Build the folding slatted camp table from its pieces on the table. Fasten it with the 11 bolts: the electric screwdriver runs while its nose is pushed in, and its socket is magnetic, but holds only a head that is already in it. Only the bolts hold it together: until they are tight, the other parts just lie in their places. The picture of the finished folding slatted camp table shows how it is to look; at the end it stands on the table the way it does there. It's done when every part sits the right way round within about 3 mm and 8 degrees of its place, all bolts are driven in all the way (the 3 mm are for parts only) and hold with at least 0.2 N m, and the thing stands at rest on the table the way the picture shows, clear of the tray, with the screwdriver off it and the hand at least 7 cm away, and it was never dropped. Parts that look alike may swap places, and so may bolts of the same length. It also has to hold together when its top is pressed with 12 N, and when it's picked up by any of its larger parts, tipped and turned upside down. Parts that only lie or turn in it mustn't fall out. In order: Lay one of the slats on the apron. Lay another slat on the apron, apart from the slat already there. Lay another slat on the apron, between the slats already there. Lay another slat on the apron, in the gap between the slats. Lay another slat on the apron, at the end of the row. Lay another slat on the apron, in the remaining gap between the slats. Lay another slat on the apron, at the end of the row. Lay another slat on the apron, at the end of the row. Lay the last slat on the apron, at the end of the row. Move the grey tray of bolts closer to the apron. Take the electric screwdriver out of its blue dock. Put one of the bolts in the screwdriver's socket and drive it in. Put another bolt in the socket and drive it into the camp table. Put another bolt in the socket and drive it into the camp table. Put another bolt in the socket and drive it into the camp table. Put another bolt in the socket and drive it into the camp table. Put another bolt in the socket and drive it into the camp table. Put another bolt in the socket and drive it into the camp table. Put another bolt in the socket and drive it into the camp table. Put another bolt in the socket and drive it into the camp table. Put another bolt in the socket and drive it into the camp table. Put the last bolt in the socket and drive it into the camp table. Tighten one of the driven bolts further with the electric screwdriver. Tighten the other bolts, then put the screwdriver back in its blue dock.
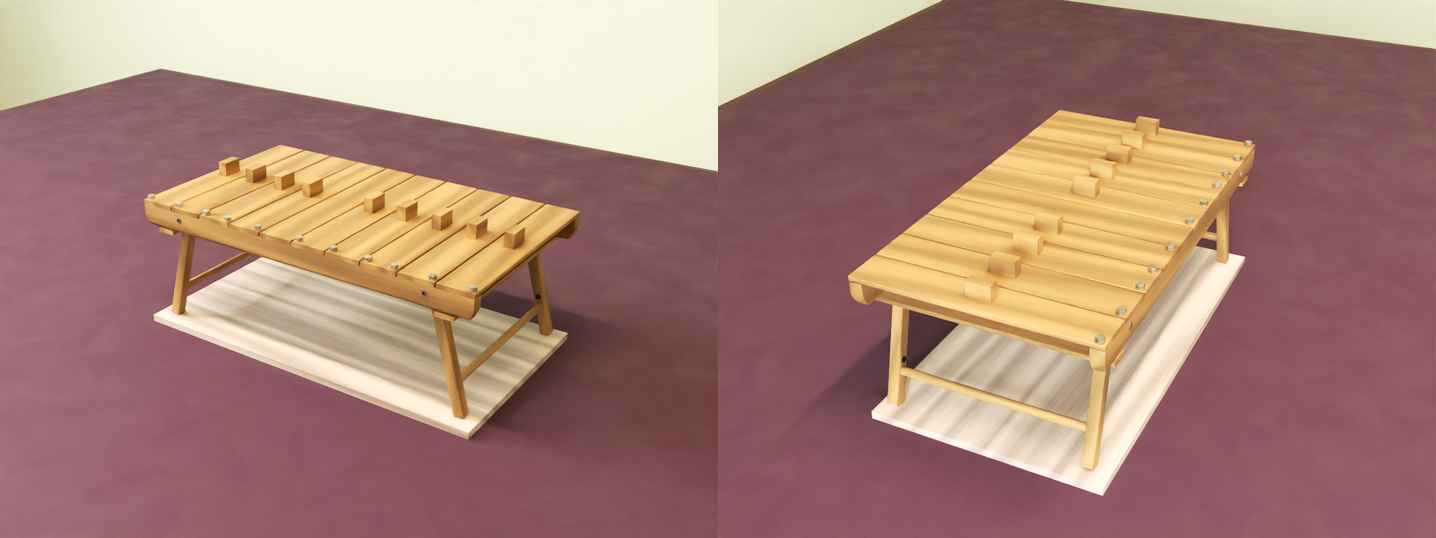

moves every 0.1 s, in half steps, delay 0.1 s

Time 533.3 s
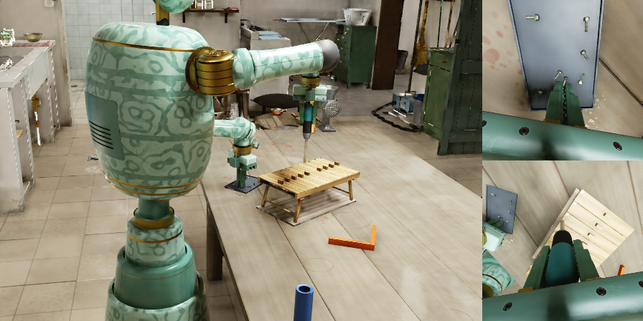C520 R562621688500600501600500496031e560552617 L506685696499600499566500425002e436625708

L506464492499502496500
L515448486499504493500
R500508497 L528434471496504487500e511498495
L538426456494508481500
R500508500 L547428445492510477500
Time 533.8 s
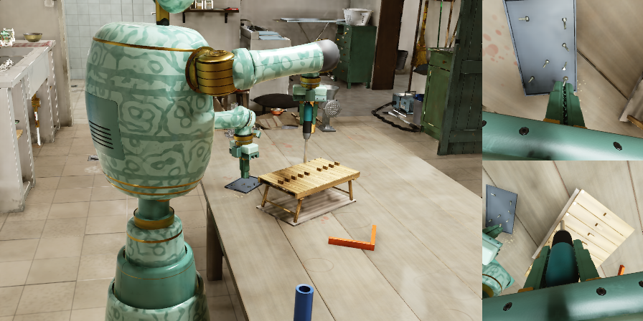C520 R562621688500600501600500496031e560552617 L511672691507600497564493423002e436625709

R500508500 L554436438492512471500
L560440430493512469500
L563444424493512466500
L563452424493512466500e519504468
R500508500 L560462427493514466500
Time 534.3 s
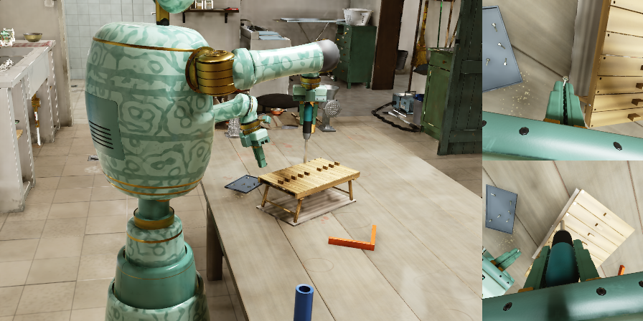C520 R562621688500600501600500496031e560552617 L527656673533594489550473418002e442624705

L555476432494512467500
R500508500 L544490445497508473500
L530508461498506480500
L518518478499504487500
L506520492
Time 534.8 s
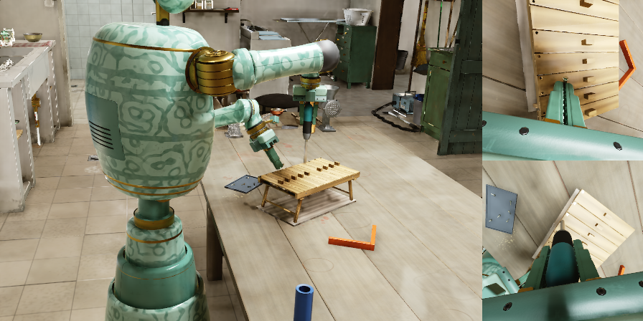C520 R562621688500600501600500496031e560552617 L539653659553583483535460415002e446625698

L500516500499500499500
L500510503
hold
L500502500
hold
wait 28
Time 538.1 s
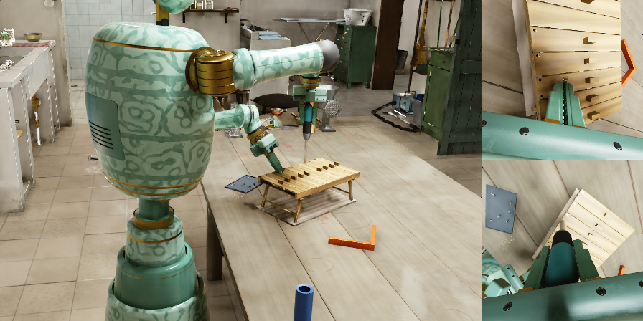C520 R562621688500600501600500496031e560552617 L539656658554582482534459415002e445625698

hold
hold
hold
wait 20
R500506500
R500502500
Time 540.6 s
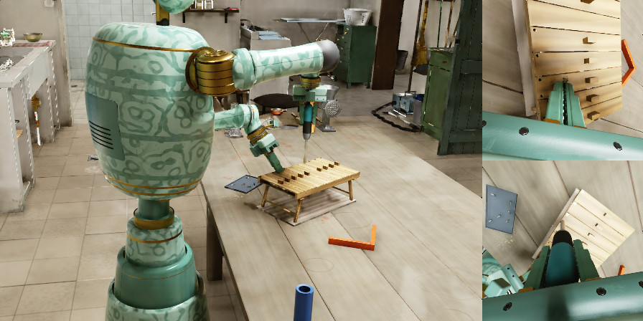C520 R562621688500600501600500496031e560552617 L539656658554582482534459415002e445625698

R500496500
R499488499
R499478499
R500470500 L500500500
R500472500 L500498500
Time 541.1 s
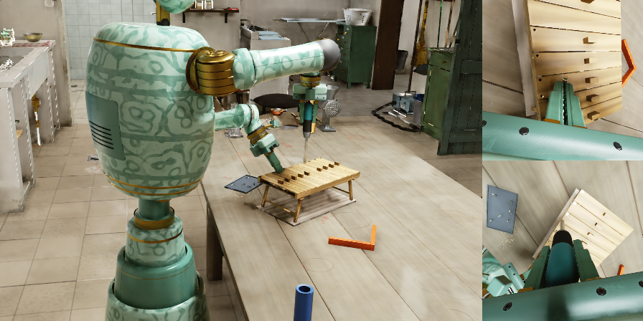C520 R562619688500600501600500496031e560551616 L539656658554582482534459415002e445625698

R499482499 L498492504497498500500
L494484511496494501500
L491482520486484502500
L489486529470470506500
L488492534456456511500e466520493
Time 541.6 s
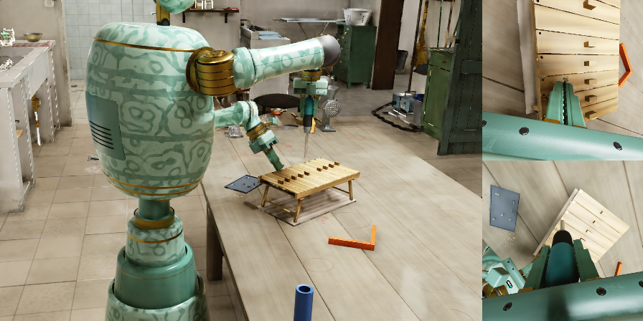C520 R562615688500600501600500496031e560549616 L538653661554582481539455420002e443626699

R499498501 L489496532444444514500
L491500528439438516500
L491502525437436521500
L494502522434438523500
L495500521434440526500e483514467
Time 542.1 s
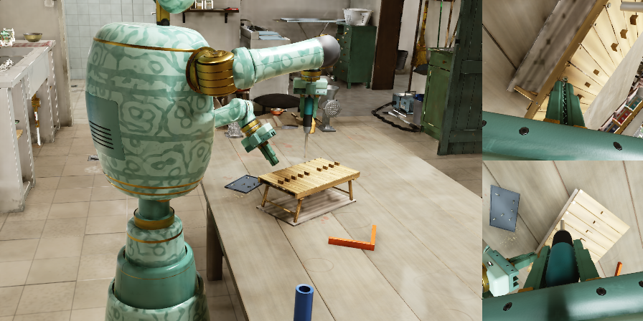C520 R562615688500600501600500496031e560549616 L535652669557576469574436479002e435631695

L494500520434442529500
L492500518432442530500
L494500517435444533500
L494500520434446535500
L494502520432448539500e501502480
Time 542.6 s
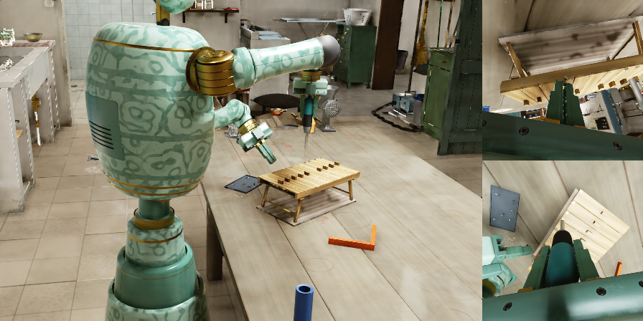C520 R562615688500600501600500496031e560549616 L534652674560567455577469556002e432634688

L492502518434450540500
L494502517433452543500
L492502518432454544500
L494502520432454547500e506498497
L494502520433456549500
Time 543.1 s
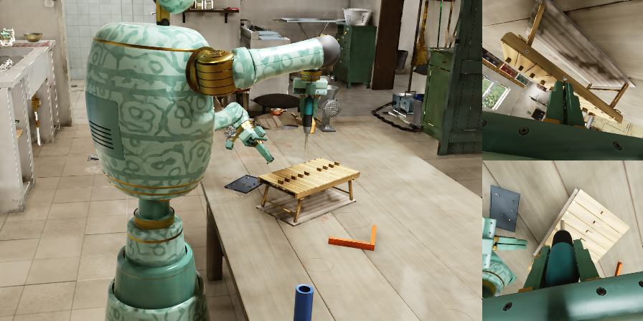C520 R562615688500600501600500496031e560549616 L532653678560556444540539583002e432634685

L495502515435460550500
L494500517432462553500
L492500518433464554500e507496513
R497496500 L492502518434466556500
R489490500500504500500 L494502514436470557500
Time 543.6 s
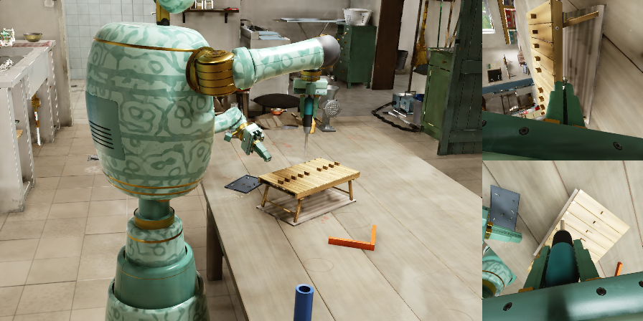C520 R562615689500600501600500496031e560549616 L531653684560545434482588543002e434633687

R476484501500510500500 L492502515436472560500
R453484503500520500500 L491504517434474562500e506492521
R426486506500530500500 L491506517436476563500
R408490507500538500500 L491508514437478564500
R398496508500544500500 L492508515438480566500
